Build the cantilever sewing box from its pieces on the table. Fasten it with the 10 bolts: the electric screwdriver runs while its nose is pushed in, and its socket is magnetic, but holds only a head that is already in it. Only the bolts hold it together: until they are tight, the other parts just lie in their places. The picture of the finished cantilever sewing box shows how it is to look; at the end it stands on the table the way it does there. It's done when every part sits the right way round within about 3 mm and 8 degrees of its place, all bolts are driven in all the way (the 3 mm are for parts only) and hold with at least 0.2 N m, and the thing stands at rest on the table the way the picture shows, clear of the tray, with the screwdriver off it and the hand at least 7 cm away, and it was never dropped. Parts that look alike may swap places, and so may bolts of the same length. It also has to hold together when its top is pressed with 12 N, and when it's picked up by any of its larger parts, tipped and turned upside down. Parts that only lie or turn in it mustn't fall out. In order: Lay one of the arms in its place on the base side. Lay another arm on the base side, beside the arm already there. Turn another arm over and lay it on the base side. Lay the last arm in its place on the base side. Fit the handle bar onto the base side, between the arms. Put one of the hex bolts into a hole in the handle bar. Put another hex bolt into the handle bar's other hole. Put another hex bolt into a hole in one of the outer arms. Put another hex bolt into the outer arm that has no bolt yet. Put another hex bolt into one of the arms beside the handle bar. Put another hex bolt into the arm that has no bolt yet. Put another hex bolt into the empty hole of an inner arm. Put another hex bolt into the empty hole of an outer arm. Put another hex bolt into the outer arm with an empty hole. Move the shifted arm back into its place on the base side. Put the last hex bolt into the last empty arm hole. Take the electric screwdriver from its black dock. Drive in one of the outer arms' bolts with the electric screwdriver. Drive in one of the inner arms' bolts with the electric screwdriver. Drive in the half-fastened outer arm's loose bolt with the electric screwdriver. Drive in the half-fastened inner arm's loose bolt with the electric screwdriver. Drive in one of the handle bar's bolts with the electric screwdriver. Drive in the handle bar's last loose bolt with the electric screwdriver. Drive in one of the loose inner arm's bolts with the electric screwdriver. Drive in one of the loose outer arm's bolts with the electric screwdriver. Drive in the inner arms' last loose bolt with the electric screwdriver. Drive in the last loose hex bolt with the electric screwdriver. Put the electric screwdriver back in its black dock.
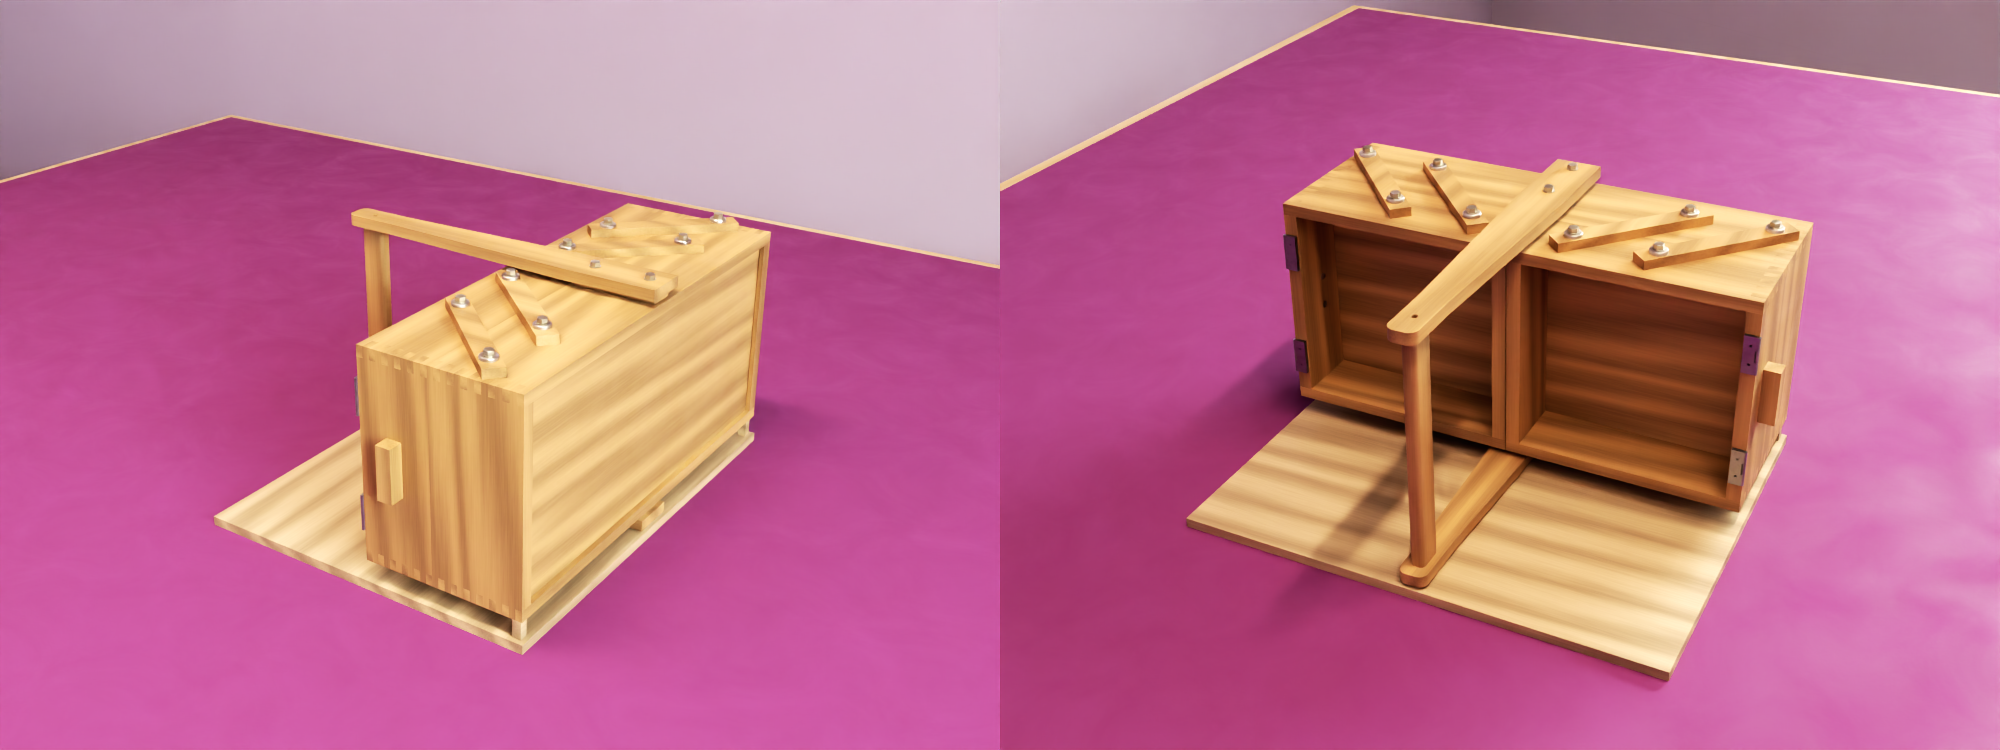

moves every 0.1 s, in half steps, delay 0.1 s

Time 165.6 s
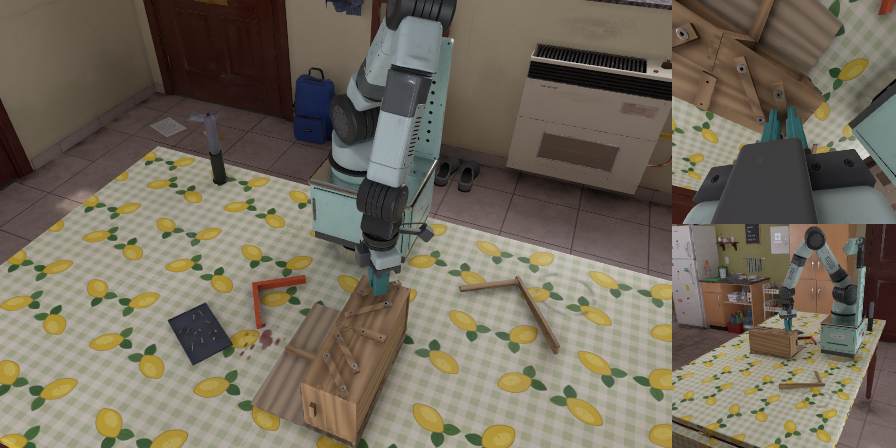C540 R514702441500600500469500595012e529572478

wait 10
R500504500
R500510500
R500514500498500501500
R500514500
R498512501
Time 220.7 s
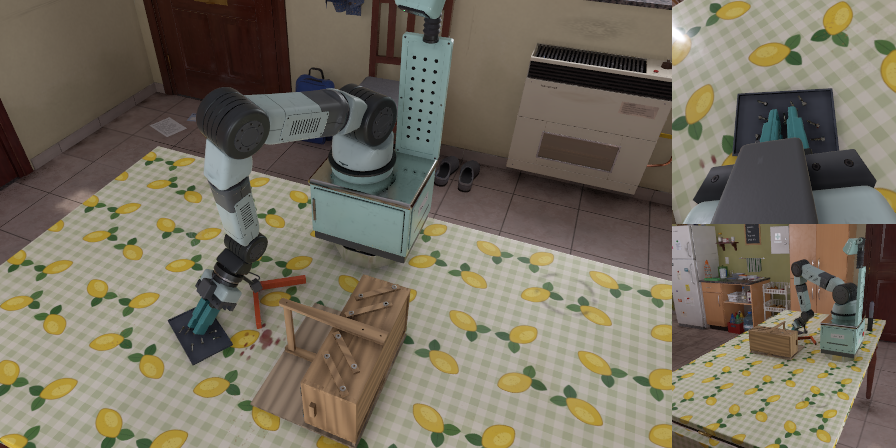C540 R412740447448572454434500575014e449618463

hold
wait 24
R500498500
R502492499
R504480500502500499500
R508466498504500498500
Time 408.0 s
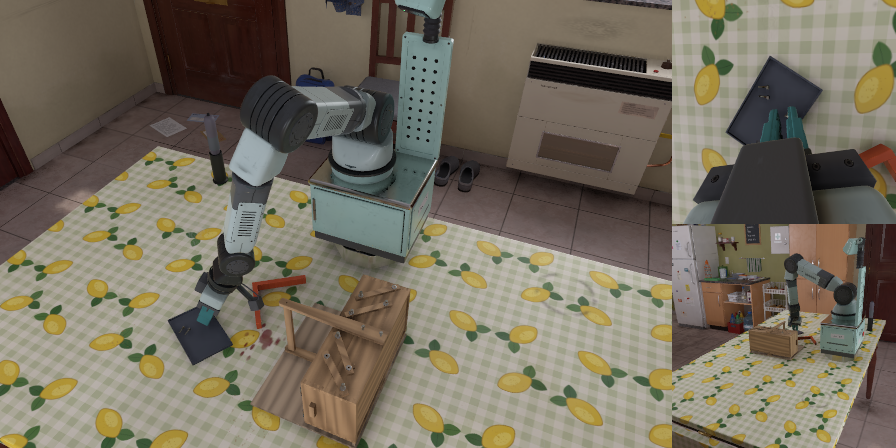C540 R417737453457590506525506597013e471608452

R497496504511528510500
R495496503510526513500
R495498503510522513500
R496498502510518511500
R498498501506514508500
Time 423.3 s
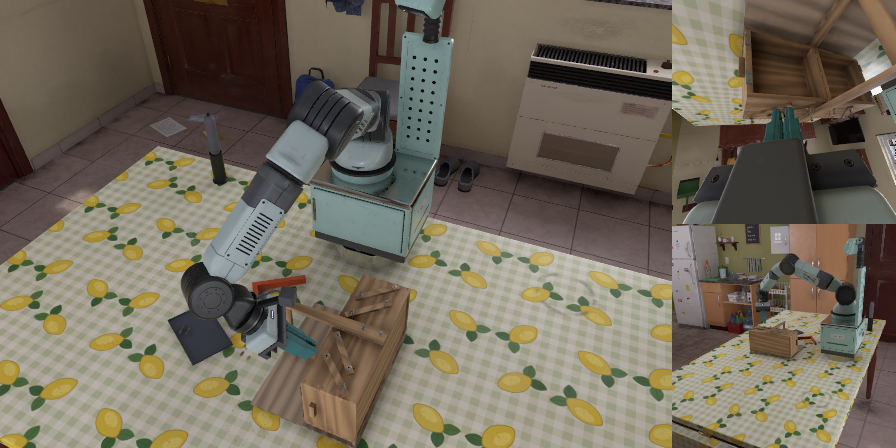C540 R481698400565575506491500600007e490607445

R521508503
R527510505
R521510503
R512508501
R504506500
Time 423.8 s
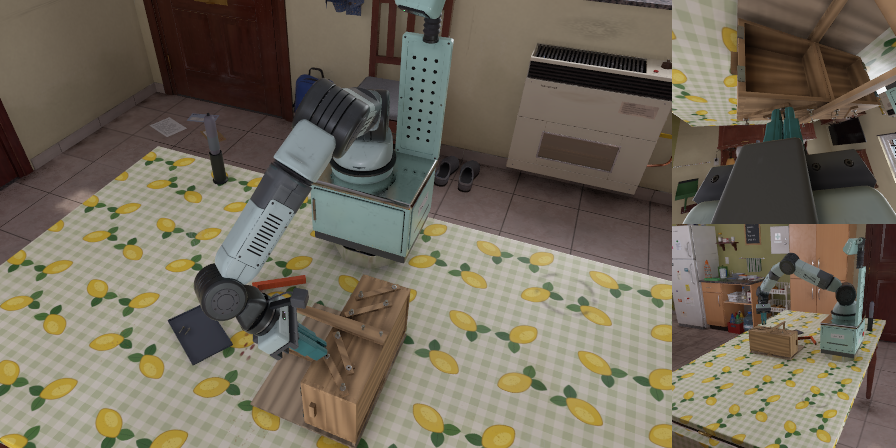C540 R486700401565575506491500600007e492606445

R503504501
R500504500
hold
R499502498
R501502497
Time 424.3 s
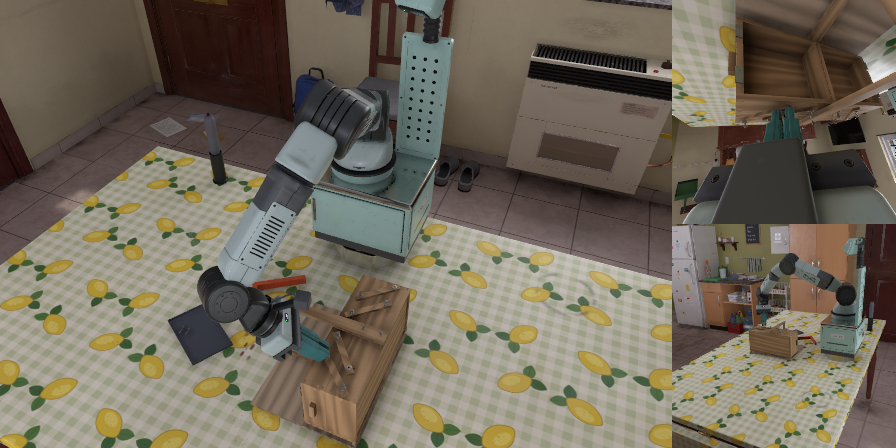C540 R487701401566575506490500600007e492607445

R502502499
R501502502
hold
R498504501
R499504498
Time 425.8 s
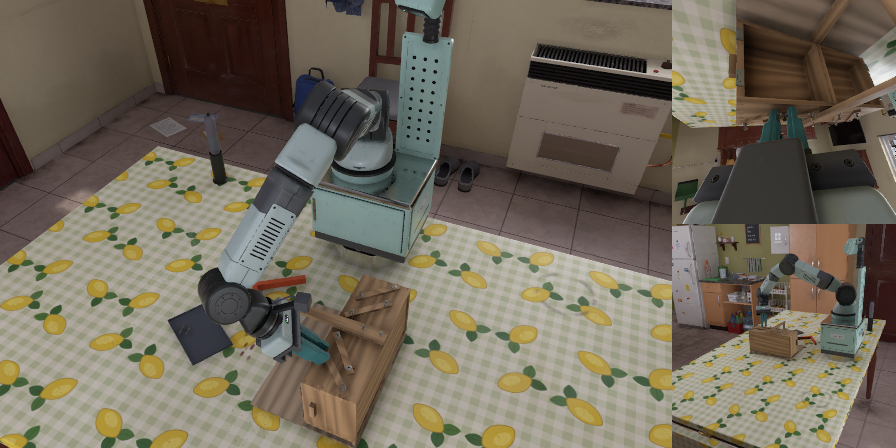C540 R487702401565575506491500600014e492607444

hold
hold
hold
hold
hold
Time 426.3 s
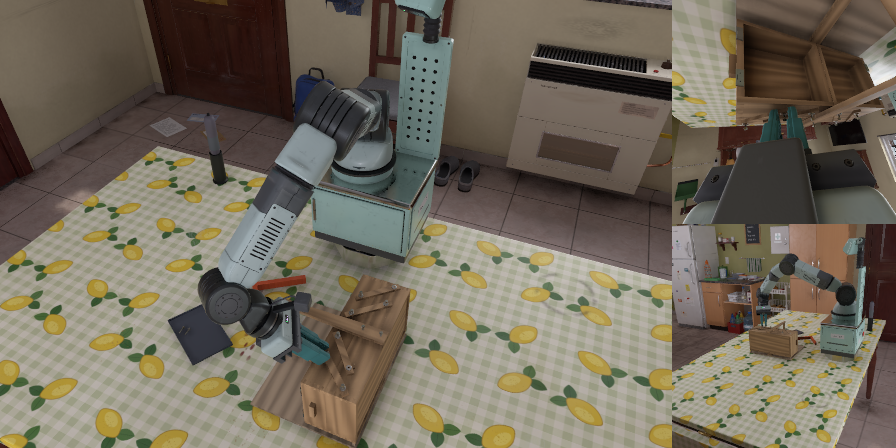C540 R487702401565575506491500600014e492607444

hold
hold
hold
hold
hold
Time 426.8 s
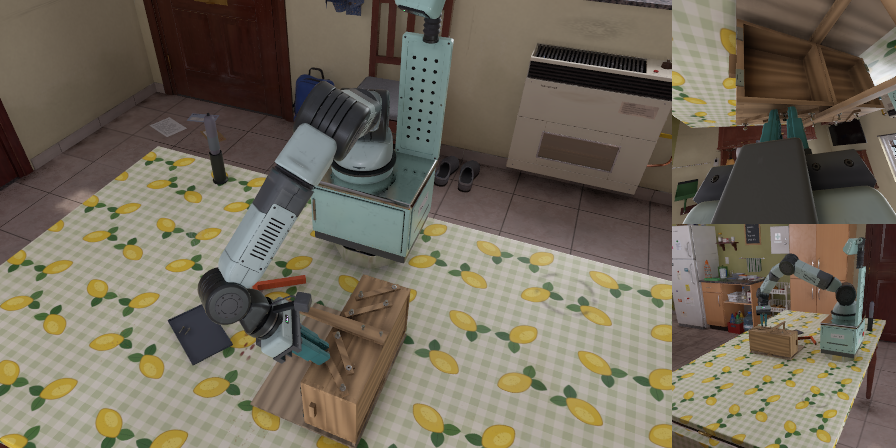C540 R487702401565575506491500600014e492607444

hold
hold
hold
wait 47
R500496500
R500492500
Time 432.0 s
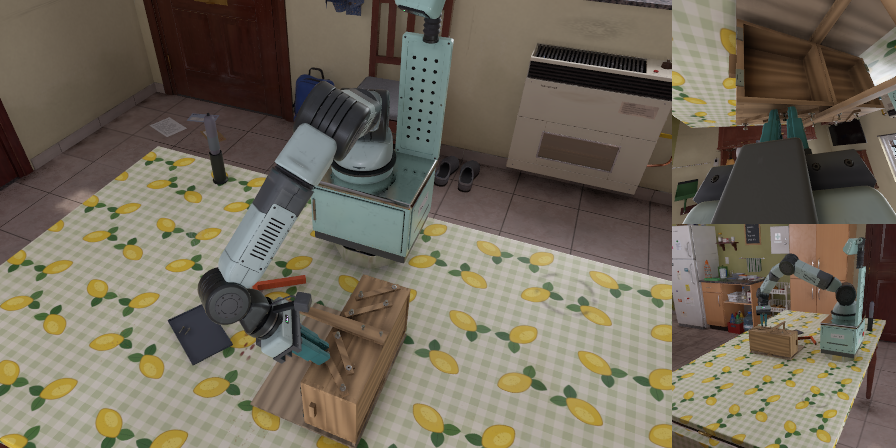C540 R487702401565575506491500600014e492607444

R495490503501500502500
R485492507503502505503
R474498514503504512500
R462504522506504517494
R451514532508504523500
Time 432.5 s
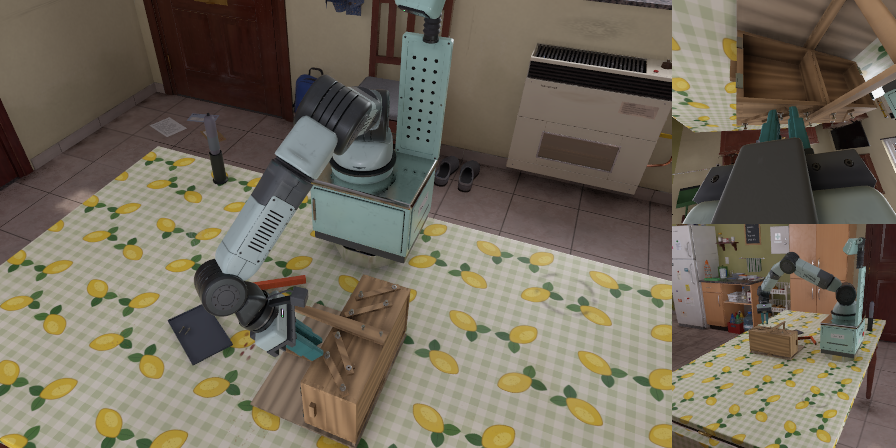C540 R483701403561579506492498600017e493605445

R440524537509506529492
R437532540508508532500
R433534540509508533500e520504495
R431532541509508533500
R430530544508508532500
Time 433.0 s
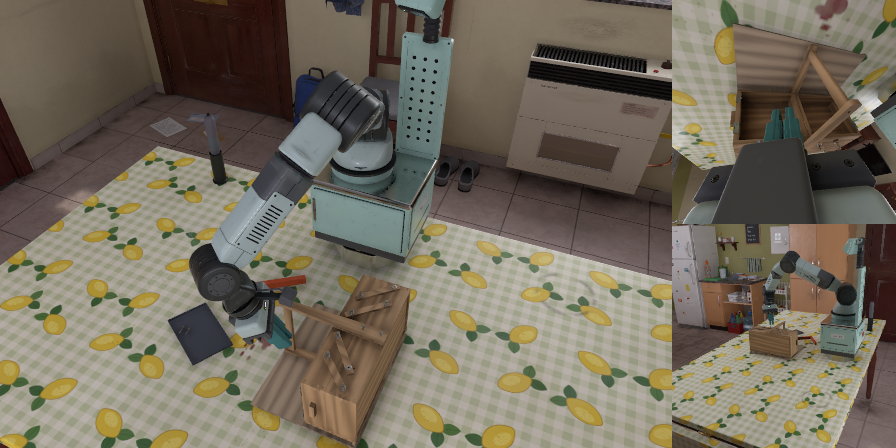C540 R466708413538592510501489599007e496604446

R429530542506508532500
R427530543507508534494
R429528542507508534500e518518487
R430528539504508533500
R428530540504508533500
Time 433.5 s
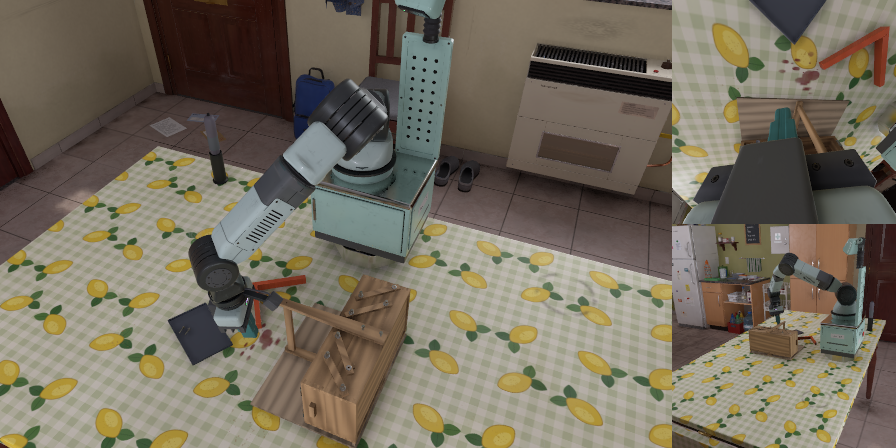C540 R450715424514598514511485598000e499606444

R430528539504508533500
R429528542504508533500
R428528545503508534500
R428526545501508535500e506536484
R432524543501508535500
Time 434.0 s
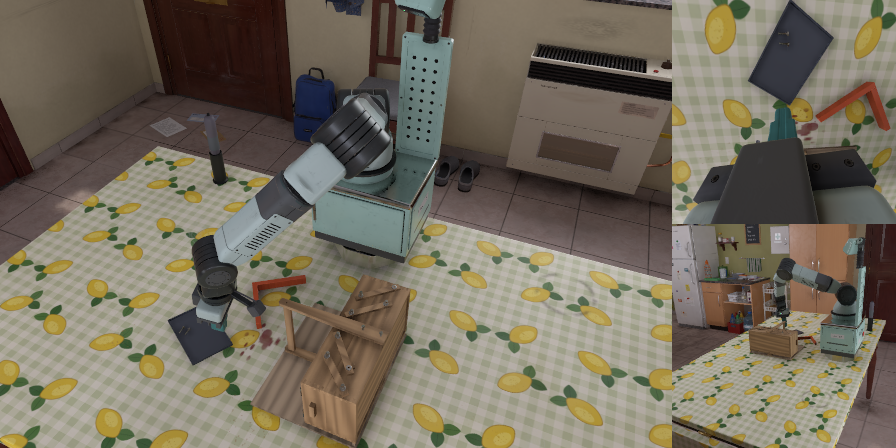C540 R428723436482597517524487596000e500613440

R432524543503508534500
R432526543501508535500
R434528539499508531500
R443530533500508529500
R453528526500506524500
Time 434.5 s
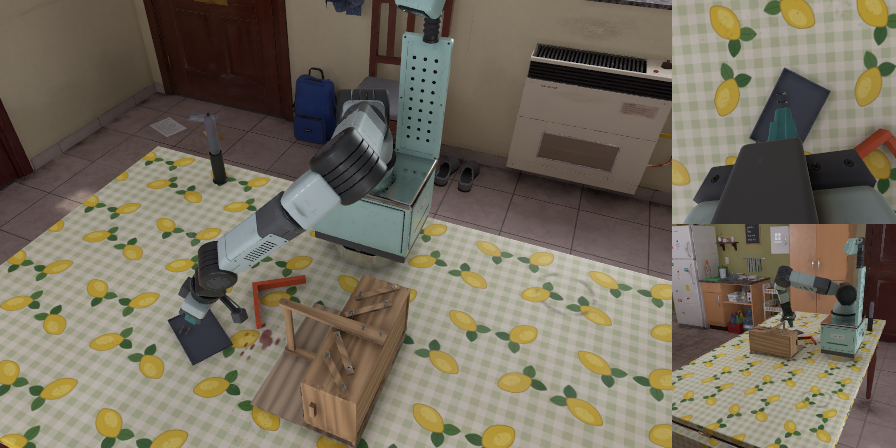C540 R411730447456588520534495594000e499624437

R465524521500502518500
R478518515498502510500
R490514507498500505500
hold
hold
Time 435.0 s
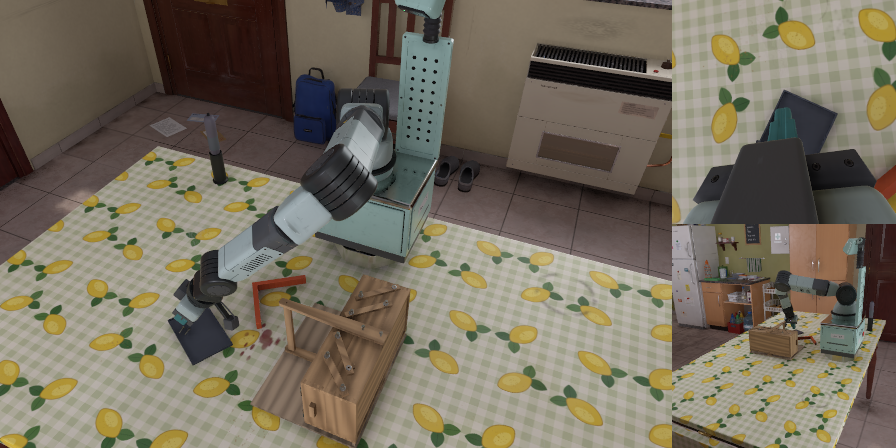C540 R404735451447582521536500593000e495631436

R500500500
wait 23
R500504500
R500510500
R500516500
R501520502
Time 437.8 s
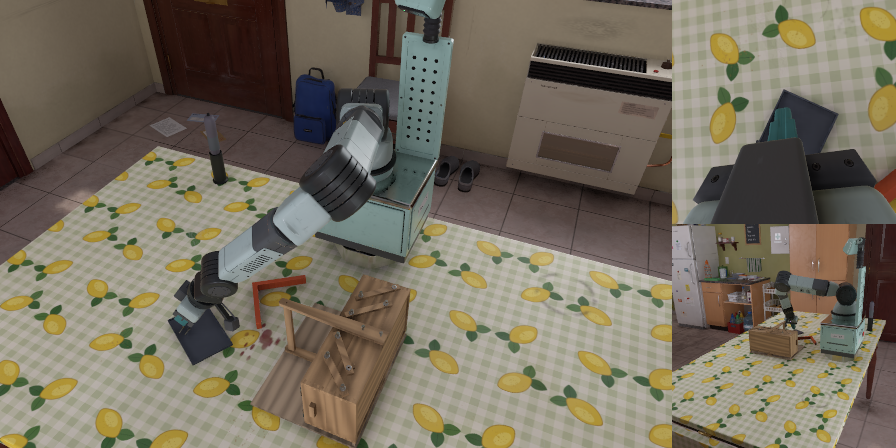C540 R404736451447582521536500593000e494632436

R501516502
R502510499
R505504497
R509502496
R509502496
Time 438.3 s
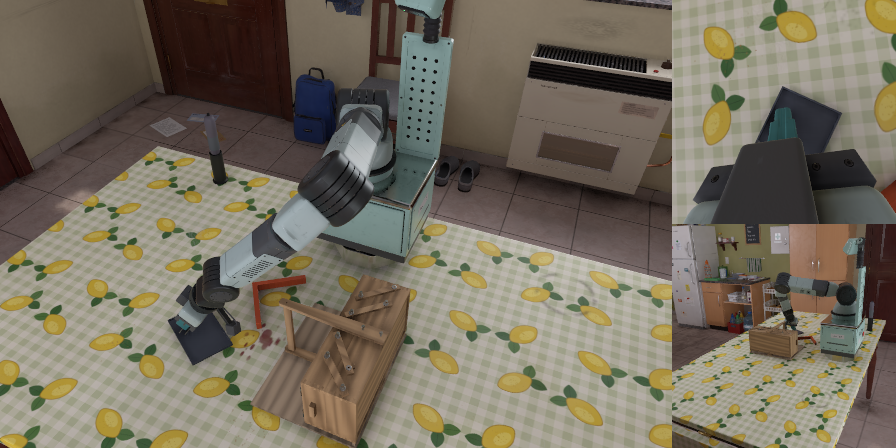C540 R404740451447582521536500593000e494634435

R507500497
hold
R500496500
R500492500499500498500
R500488500499498498500
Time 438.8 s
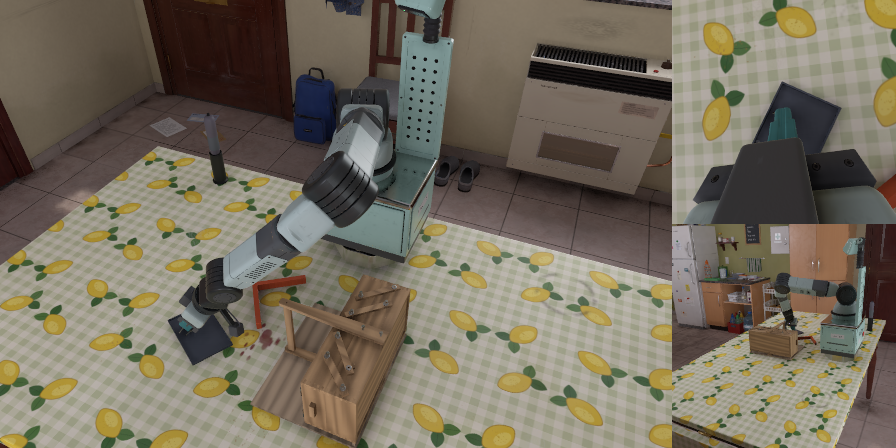C540 R406740450447582520536500593000e495634435

R500486500501492497500
R500486500500486496514
R502490499499478494507
R502494499499472494506
R503498496499468494500
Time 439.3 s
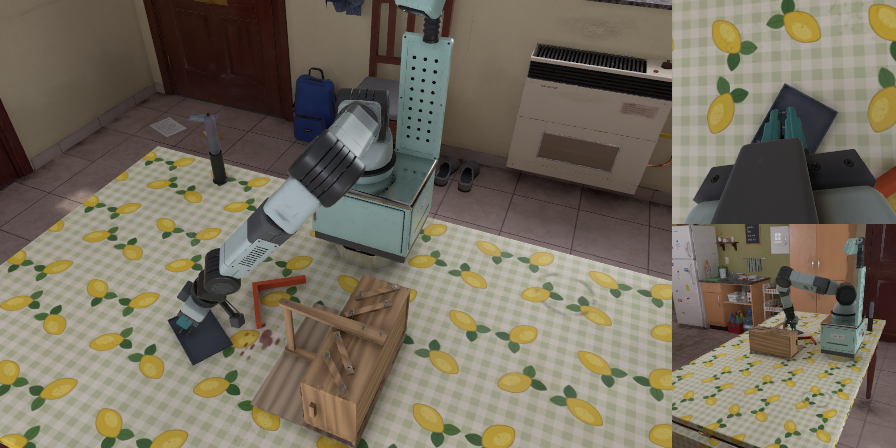C540 R406737450448584515527499596015e488624439

R502500495499466494504
R502500495499464494500
R501500493497464495500
R501500493498462496500
R501502493497462499500
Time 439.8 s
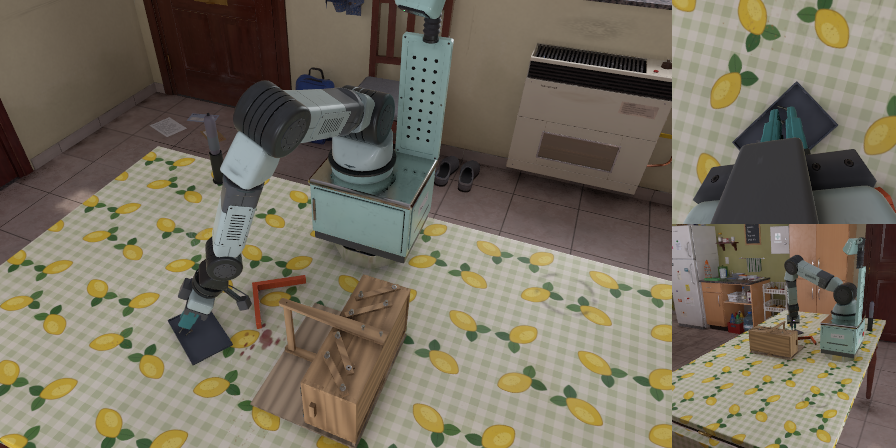C540 R407736449450587499496499600011e466610454

R502502495497464499500
R502500495498464501505
R502500495496464502500
R502502495497464504500
R501500497496466506496
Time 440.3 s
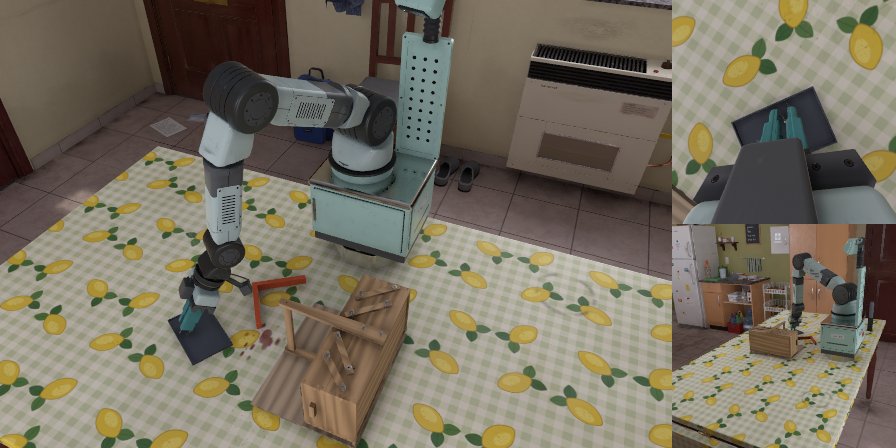C540 R407736447453586480463501593017e452606466

R503500496496466506500
R503500496496468506500
R503500496498474505500e470504531
R501500497497480504500
R499500498497488504500
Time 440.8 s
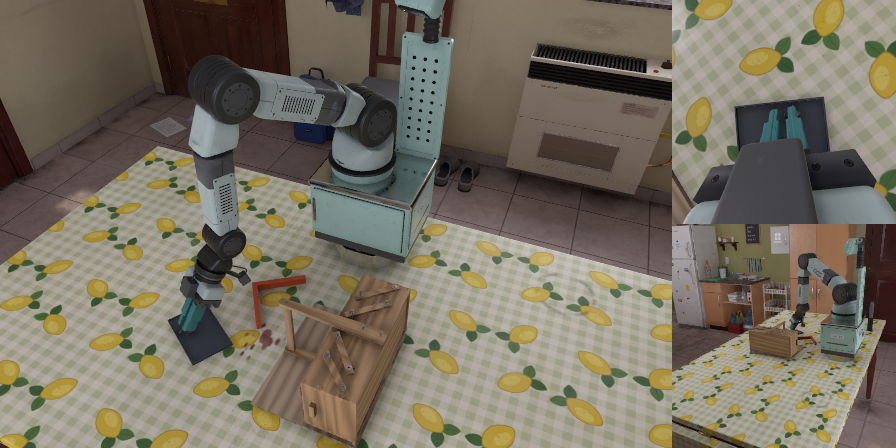C540 R408736446457583465438500578013e444607475

R501500497499494503500
hold
hold
hold
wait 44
R500502500500496500500
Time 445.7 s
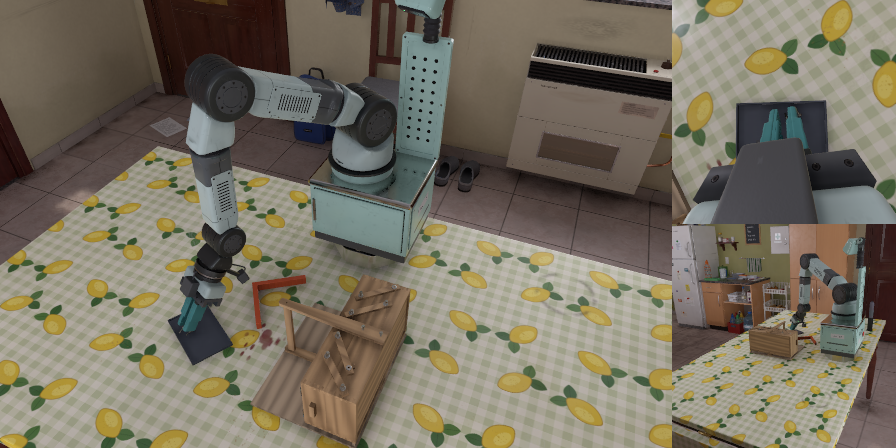C540 R408736446457582462433500574013e442608477

R498508501500492500500
R498514501500488500500
R500518500500488500500
R502518499500490500500
R500512500500494500500
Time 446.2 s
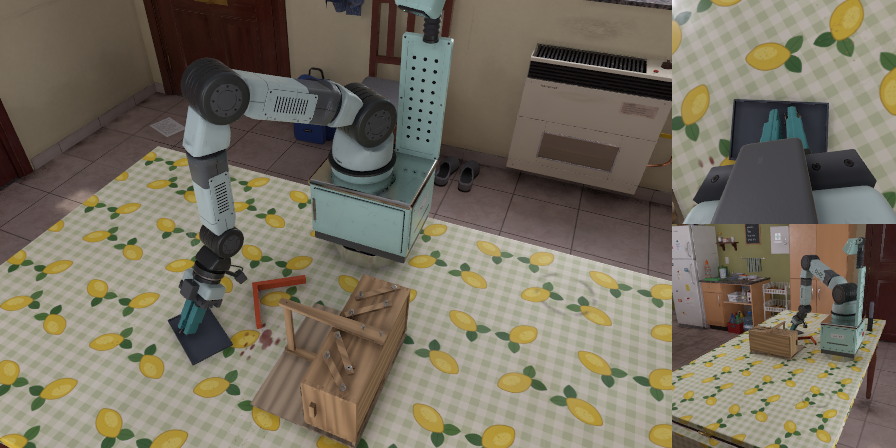C540 R408740446461582459427500569013e439610479

hold
R500502500
R500500500500500500488
hold
hold
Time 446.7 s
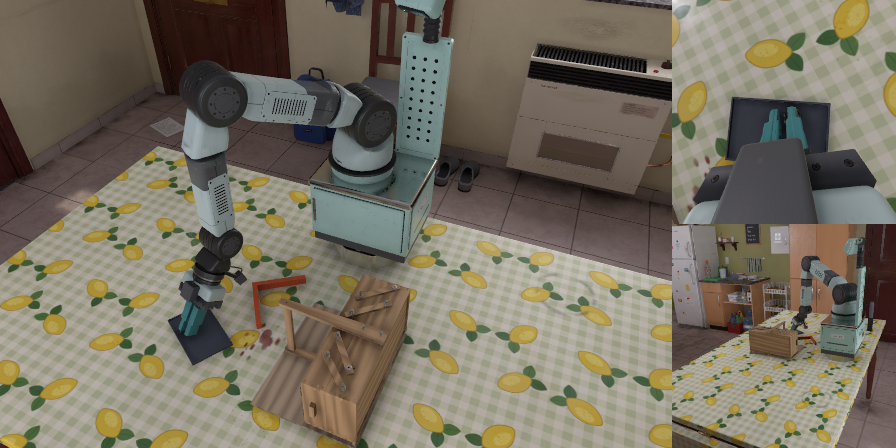C540 R408741446461582458426500567007e438612479

hold
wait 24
R500496500
R502488499499500498500
R505472497501500497500
R513458494502500495500
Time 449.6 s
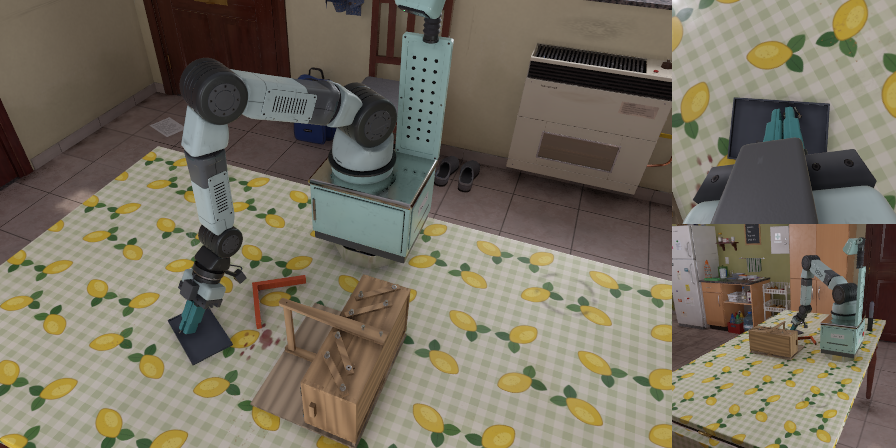C540 R408739446462582458426500567007e438611480

R521442488503502492500
R527428483504504489500
R536414477507504486500
R539412475509504482500
R542408472510504480500
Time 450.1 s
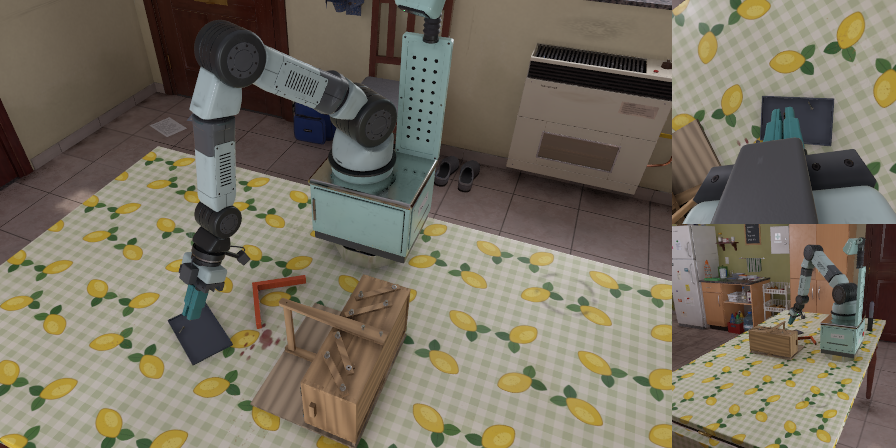C540 R415721442469587462428504569007e448594483

R546414470510506478500
R551420467510506478500
R558428464511506477500
R561442461512508474500
R566454456514508474500
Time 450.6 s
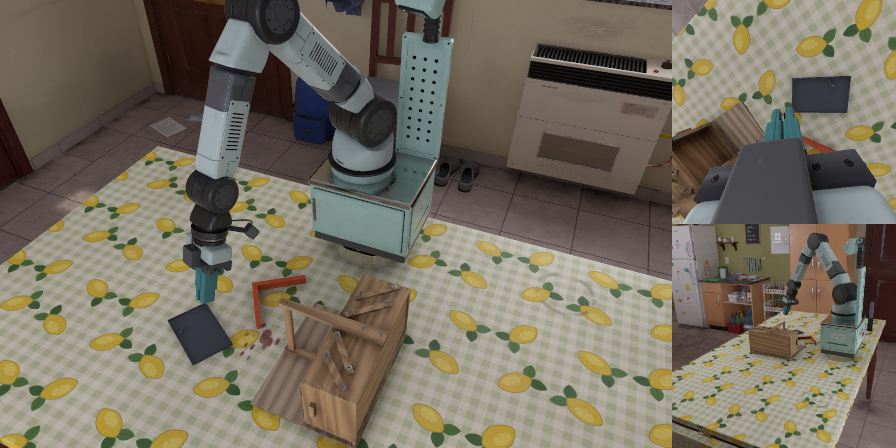C540 R428699433485595472433511574007e463578488

R572472455518508472500
R576484456517508470500
R576494456517510470500
R574498455518510472500
R576500454520508471500
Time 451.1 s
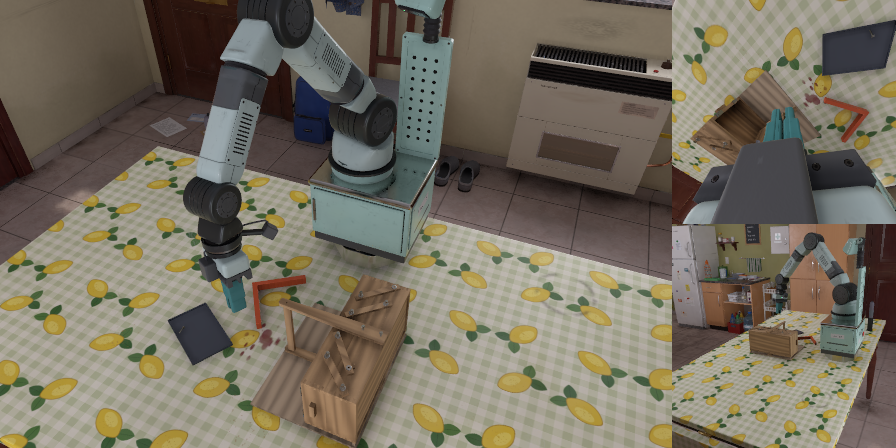C540 R448694422509599487443515581007e470578482

R574500455520508471500
R574502455520510471500
R574504455520510471500
R574506455522508472500
R575508452522508472500
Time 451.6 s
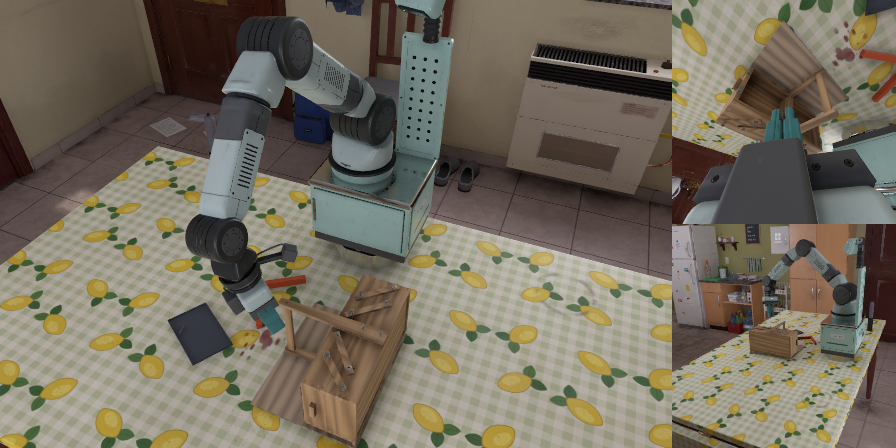C540 R467694410534594504454513588007e470587469

R576510454523508474500e494560450
R576508456521510475500
R571508458521508475500
R562508462519506478500
R548508471515506484500
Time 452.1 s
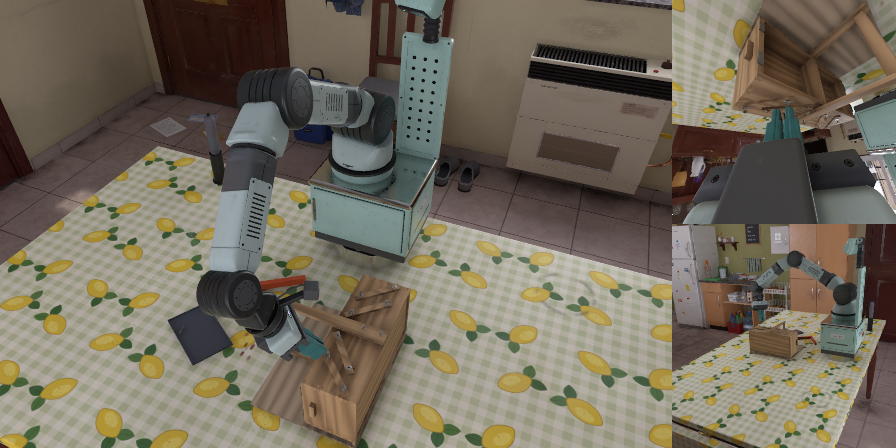C540 R486696398555581519463504593007e469603455

R538506478512504488500
R523508487507502492500
R510508493
R504506498
hold
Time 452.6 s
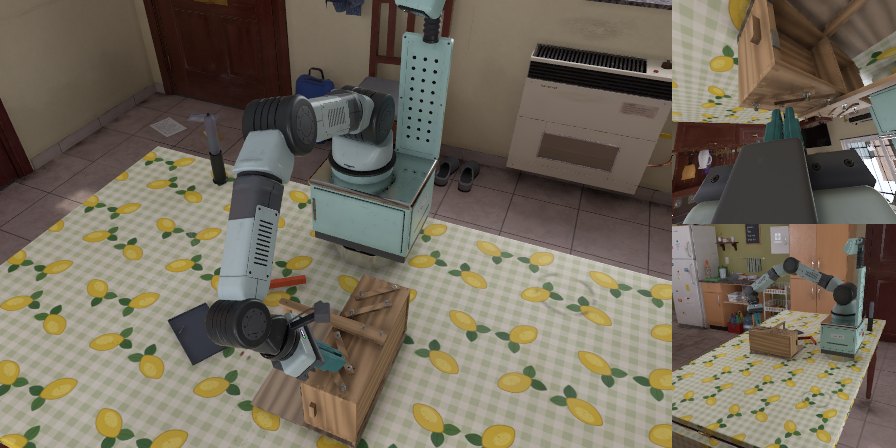C540 R493698394561575523465499594007e471612449

R500500500
hold
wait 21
R505500502
R512504503
R520508504
